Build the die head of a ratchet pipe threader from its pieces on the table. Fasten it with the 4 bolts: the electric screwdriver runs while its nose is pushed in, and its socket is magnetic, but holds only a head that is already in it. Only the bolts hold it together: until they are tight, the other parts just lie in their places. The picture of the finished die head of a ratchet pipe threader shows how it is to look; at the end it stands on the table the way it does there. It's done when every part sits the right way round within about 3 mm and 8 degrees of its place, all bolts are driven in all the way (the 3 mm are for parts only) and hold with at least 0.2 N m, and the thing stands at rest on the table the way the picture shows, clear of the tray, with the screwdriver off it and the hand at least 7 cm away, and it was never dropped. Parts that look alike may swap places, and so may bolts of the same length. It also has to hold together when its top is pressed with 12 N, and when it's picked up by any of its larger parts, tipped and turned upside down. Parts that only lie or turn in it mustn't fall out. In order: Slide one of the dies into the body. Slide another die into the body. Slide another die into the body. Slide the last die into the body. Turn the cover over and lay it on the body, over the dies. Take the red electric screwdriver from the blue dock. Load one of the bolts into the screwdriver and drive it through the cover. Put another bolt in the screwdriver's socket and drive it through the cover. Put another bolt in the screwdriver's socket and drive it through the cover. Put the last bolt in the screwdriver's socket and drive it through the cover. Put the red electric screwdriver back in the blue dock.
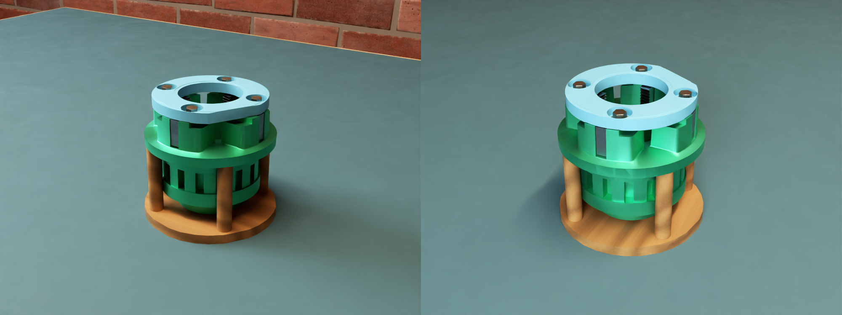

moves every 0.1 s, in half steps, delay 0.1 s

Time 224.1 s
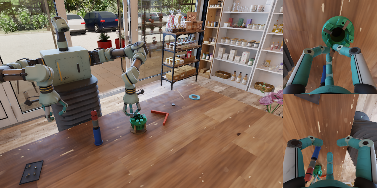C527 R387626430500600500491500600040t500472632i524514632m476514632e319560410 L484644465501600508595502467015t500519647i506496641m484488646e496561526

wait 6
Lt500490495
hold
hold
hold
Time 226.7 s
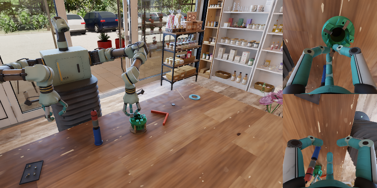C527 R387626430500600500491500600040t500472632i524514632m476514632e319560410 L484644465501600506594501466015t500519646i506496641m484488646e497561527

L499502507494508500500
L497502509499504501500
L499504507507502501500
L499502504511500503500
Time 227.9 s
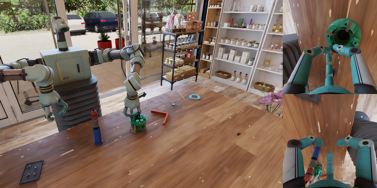C527 R387626430500600500491500600040t500472632i524514632m476514632e319560410 L484645466493594533592519465015t500518646i506496641m484487646e490563514

hold
hold
Lm508512495
hold
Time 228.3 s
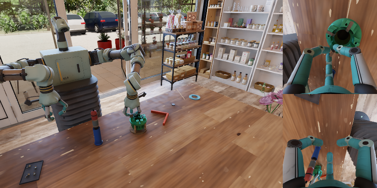C527 R387626430500600500491500600040t500472632i524514632m476514632e319560410 L484645466494595530592518464015t500518646i506496641m484487646e490563514

hold
hold
hold
L500496503
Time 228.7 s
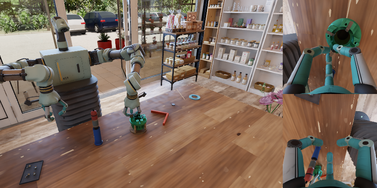C527 R387626429500600500491500600040t500472632i524514632m476514632e319560410 L484645466494595530592518464015t500518646i506496641m484487646e490563514

L499494501499500499500
L499492501496500499500
L499490501491500497500
L499490504486500497500
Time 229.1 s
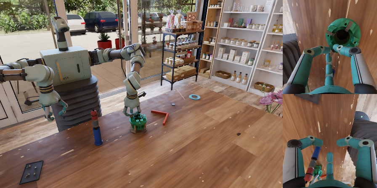C527 R387626430500600500491500600040t500472632i524514632m476514632e319560410 L484645466494596529592516464015t500518646i506496641m484487646e490562515

L499490504480500495500
L499492504476500493500
L499494501474500495500
L499496501479500496500
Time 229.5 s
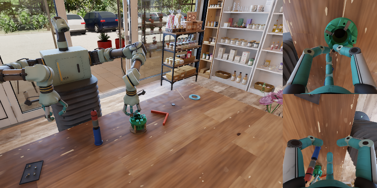C527 R387626430500600500491500600040t500472632i524514632m476514632e319560410 L484644466498599517592509462015t500518646i506496641m484487646e494561521

L500498503486500497500m508513494
L500498503491500497500
hold
L499498501
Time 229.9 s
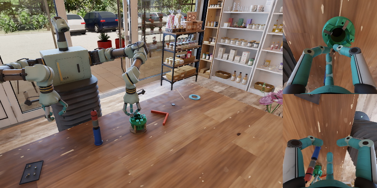C527 R387626430500600500491500600040t500472632i524514632m476514632e319560410 L484644466500600508592503462015t500518646i506496641m484487646e496561527

hold
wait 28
Lt500492497
Lm508513494
hold
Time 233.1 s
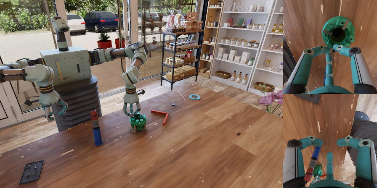C527 R387626430500600500491500600040t500472632i524514632m476514632e319560410 L484644466500600508592503462015t500519646i506496641m484488646e497561527

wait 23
Lt500490496
hold
Lm508512495
hold
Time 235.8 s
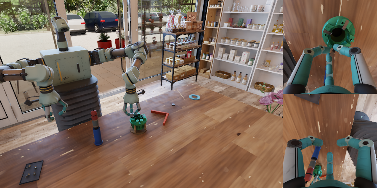C527 R387626430500600500491500600040t500472632i524514632m476514632e319560410 L484644466500600508592503462015t500519647i506496641m484488646e497561527

hold
hold
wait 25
L500500503496498499500m509511494
L500504503490496499500
